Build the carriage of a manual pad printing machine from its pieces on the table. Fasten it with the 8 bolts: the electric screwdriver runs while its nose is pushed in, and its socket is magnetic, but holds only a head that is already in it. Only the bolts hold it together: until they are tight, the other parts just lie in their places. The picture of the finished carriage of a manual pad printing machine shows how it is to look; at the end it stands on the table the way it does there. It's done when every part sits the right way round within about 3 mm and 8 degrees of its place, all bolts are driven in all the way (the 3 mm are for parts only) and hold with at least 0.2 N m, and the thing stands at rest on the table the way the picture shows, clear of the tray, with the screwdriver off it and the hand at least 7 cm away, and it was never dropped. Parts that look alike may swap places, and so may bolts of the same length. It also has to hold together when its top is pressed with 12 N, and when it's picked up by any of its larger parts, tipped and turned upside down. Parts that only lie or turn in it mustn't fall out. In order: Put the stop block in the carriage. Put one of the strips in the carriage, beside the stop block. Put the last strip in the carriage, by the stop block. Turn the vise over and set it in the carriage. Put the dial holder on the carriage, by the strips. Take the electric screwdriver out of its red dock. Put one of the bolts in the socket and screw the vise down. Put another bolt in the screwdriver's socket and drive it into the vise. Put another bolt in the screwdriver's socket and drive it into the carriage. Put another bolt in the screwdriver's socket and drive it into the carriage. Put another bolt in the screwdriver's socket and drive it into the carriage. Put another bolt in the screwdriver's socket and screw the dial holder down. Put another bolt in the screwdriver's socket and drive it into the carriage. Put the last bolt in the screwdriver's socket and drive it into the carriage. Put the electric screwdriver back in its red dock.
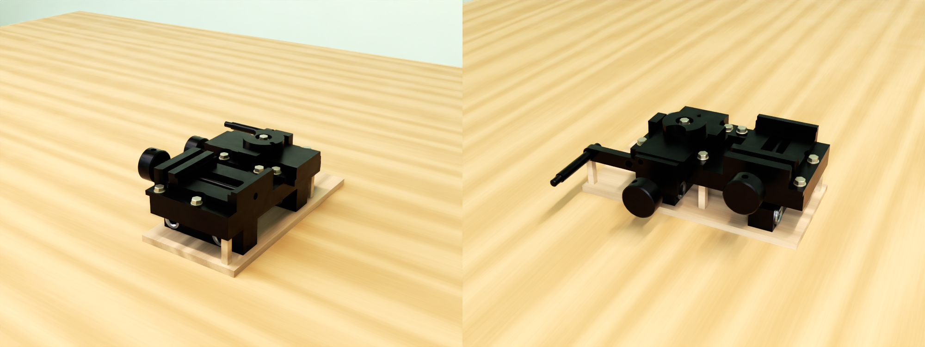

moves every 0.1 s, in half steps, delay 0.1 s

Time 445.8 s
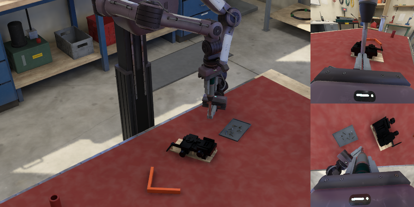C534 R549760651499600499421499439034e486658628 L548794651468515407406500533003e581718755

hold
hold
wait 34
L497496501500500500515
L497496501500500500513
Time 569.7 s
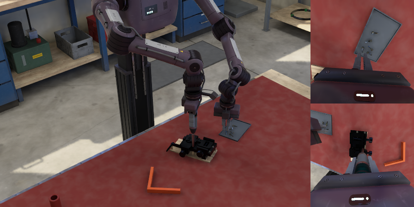C534 R527774615500600499468500405034e459673614 L566812647499600500596501472008e570718720

R496460507 L500526504
R495450504 L498518503
R495462501 L497510505
hold
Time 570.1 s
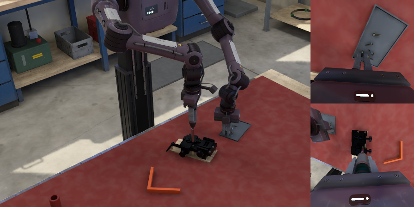C534 R526766616501600500468501405034e457669613 L566816648500600500596500472008e568719719

L499500502
R502498501 L499500502501498498492
hold
hold
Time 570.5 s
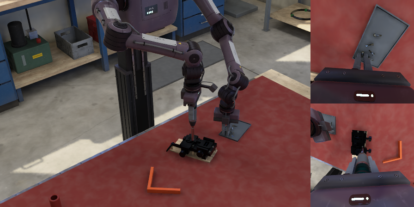C534 R526766616501600500468501405034e457669613 L566816648500600500596500473008e568719719

hold
hold
hold
hold
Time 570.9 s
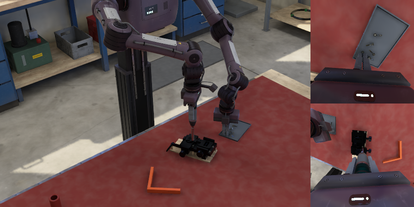C534 R526766616501600500468501405034e457669613 L566816647500600500596500473003e568719719

hold
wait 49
L501488503497498501500
L501462503495494501500
R498496503 L496438502492484505500
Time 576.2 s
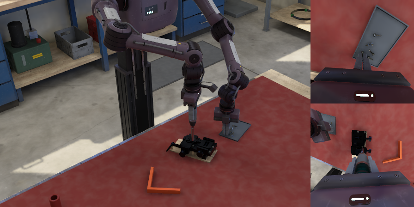C534 R526766615501600500468501405034e457669613 L567813647500600498597500475003e570719722

L493422500489468507500e525506536
L492416502483456508500
L491416504480450514500
L491420504480448518500
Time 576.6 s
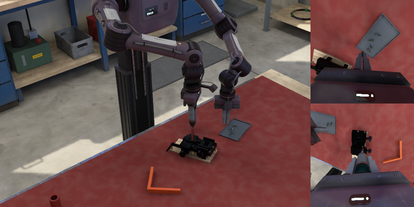C534 R526766616501600500468501405034e457669613 L565795648496599485600505505003e574721733

L493424500480446521500
L495426497481446524500
L490430496482444526500
L490432496481444528500e498504541
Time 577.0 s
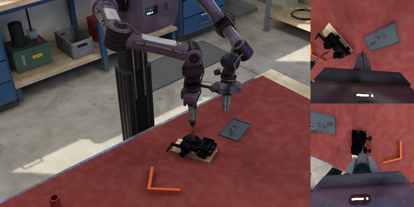C534 R526766616501600500468501405034e457670613 L564779647489594467587525543003e574724744

L495432497480444532500e509496543
L495430497483446536500
L493430500483448539500
L492430502484448542500
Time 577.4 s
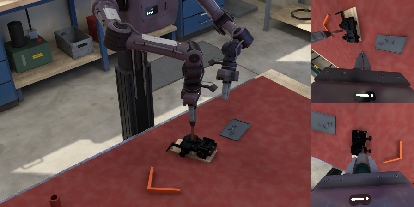C534 R526766616501600500468501405034e457669613 L563764647483584449553551568003e573725754

L486432503485450544500
L477440511485452547500
L463458522486454550500
L457486528486458550500e415530563
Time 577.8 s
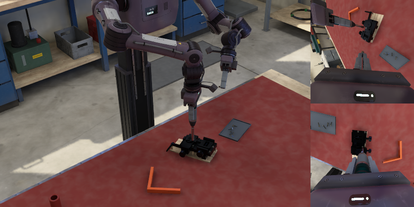C534 R526766616501600500468501405034e457669613 L559752649477571433503569572003e565729765

L463518526487460553500
R501484505 L473542521490462555500
R508462514e511478502 L483554513490464555500
R515440526e518450504 L489560507489468557500
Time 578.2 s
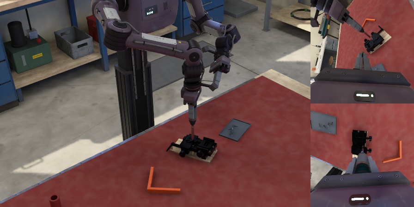C534 R527764617501600500467501405034e457669613 L553757653472556422460568562003e548733776

R519424538e527426509 L490564505491472558500e434510500
R526428553e539422517 L491564504493474557500
R534450570499500502500e553442525 L492562505493478557500
R545470579e565460532 L495558504492482556500
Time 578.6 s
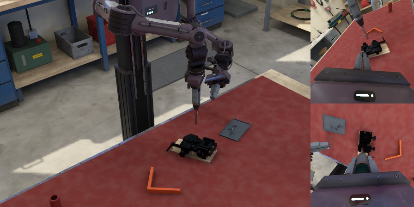C534 R532749626501600500468500405034e462655615 L551772654470537412423545546003e533734777

R550494587 L495566504493484554500
R549506584 L493568500495488551500
R546514575 L490568496496490545500
R534522559 L487558490498494534500
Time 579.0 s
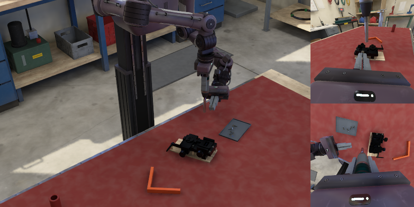C534 R544750646500600499467499405034e479653624 L550789654468518407406508533003e531737768

R519526538 L482538480498498518500
R506522520 L484520476
R499510509 L489508487502500501500
hold
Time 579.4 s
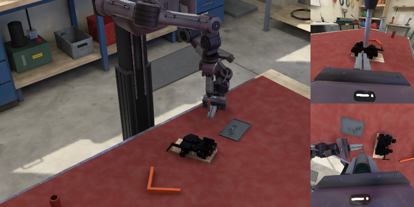C534 R547755652500600500468500405034e484656627 L548795650468514406405500533003e533738762

hold
hold
hold
hold
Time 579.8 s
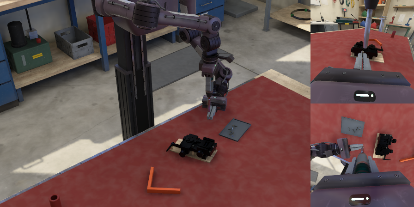C534 R547755652500600500468500405034e484656627 L548795650468515406405499533003e533738762

hold
hold
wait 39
R499502497500504500500
R500508493500512500500
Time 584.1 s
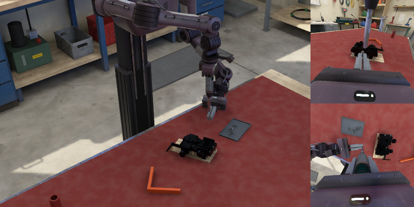C534 R548755652500600500467500406034e484656627 L548795650468515407405499533003e533738762

R500512493500514500500
R500510496500512500500
R498504499500508500500 L497496501
hold
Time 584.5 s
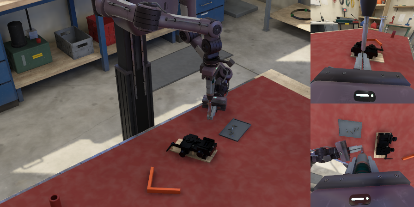C534 R548758650500600500458500409034e485659627 L548794650468515407405500533003e533738762

hold
hold
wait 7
R497498501
R498500503
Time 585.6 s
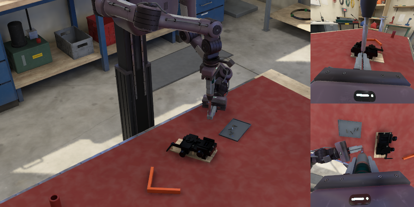C534 R548758650500600500458500409034e485659627 L548794650468515407405499533003e533738762

R498500503
R499502502
R499502502
R498502503
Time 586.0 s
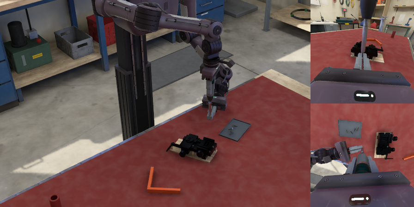C534 R548759650500600500458500409034e485660627 L548794650468515407405499533003e533738762

R498500503500494500500
R497500501500486500500
R497498501501496498500
R497498501501520498500
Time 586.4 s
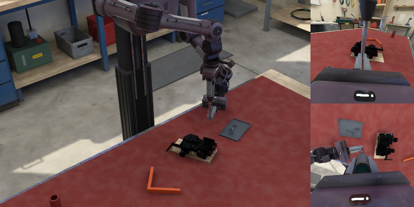C534 R549759651500600499463499407034e485659627 L548795650468515407405499532003e533738762

R498498503
R495500504500488500500e504492505
Le505498496
R493498503501512498500
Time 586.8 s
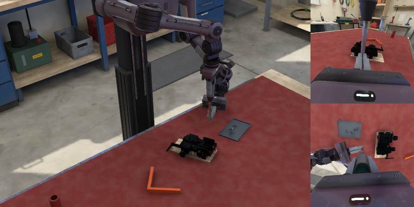C534 R549759651500600499459499409034e486659628 L548795650468515407405499533003e533739762

hold
R496502500502488501500
hold
R497498501500512500500
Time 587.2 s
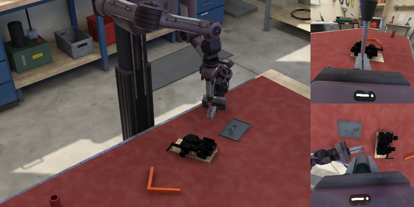C534 R548759651500600499461499408034e486658628 L548795650468515407405500533003e533738762

R496498502500522500500
R496498502500502500500
R496498502500488500500
hold
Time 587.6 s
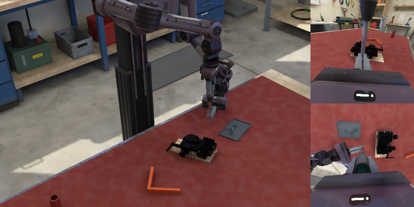C534 R548759651500600499455499411034e485659627 L548795650468515407405500533003e533738762

hold
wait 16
L497498501500500500514
L497498501500500500513
hold
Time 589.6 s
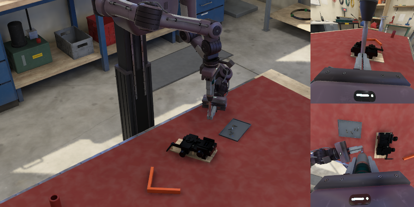C534 R548759651500600499458499409034e486658628 L548794650468515407405500533005e533738762

R497498501
hold
hold
hold
hold
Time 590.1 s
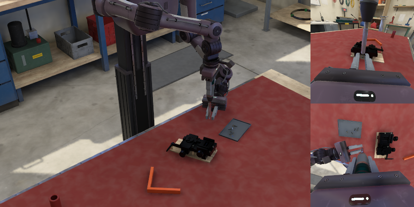C534 R548760651500600499458499409034e486659628 L548794650468515407405499533016e533738762

hold
hold
hold
hold
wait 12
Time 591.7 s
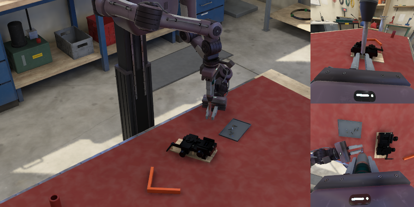C534 R548759651500600499458499409034e486659628 L548794650468515407405499533016e533738762

hold
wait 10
R496496500 L499498502498500499493
R487492483 L507498516500500493500
R476488459500498500500 L518496532499502483500
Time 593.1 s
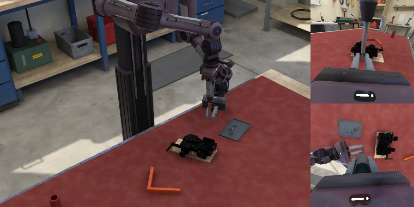C534 R548759651500600499458499409034e484658627 L548794651468515407406500533016e533738763

R460496438502492501500 L521498531499508455500
R445508424500488500500 L517502515500516427500
R443514421501488498500 L514508504499524413500
R446516427500490500500 L514508499499528410500
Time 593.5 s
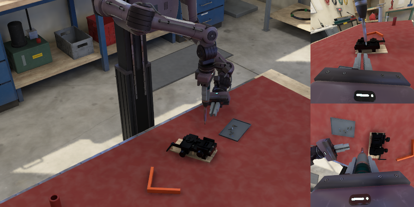C534 R539760636500600499464499407034e473657620 L553795656468528409417538541008e537736771

R464524452500494500500 L514508499500532411500
R481528477 L513508501501536414500
R494520494 L512506503502542417500
R497506501 L512506503503546418500
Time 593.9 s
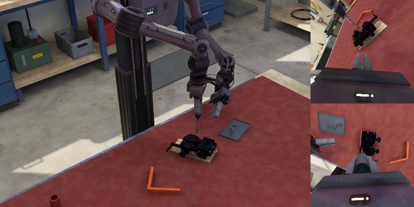C534 R533766626500600500468500405034e469659617 L556797655471549418471578556008e546734775

L511506502503550422500
L508504502504554425500
L509504501507558427500
L510504499508562430500
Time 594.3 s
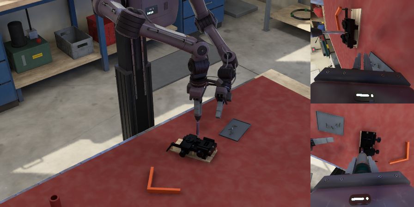C534 R533767627500600500468500405034e469659617 L558798655475565428533575557008e555731775

L512504500507566434500
L511502502510570438500
L511502502512574442500
L511504502512576446500
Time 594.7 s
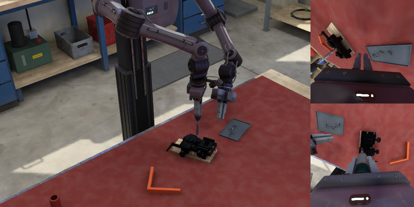C534 R533767627500600500468500405034e469659617 L561799655481581444587540528008e568726768

L511504502514578450500
L511502505515580453500
L511502502516582458500
L510504504517584464500
